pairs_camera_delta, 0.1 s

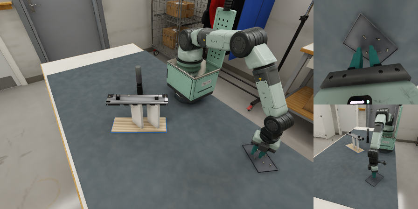R 473 228 803, 4 72 69, 82 37 -44, 22. Camera 1482, 0 -76 -65

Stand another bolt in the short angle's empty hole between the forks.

position x=+0 y=+1 z=+1 grip=+3
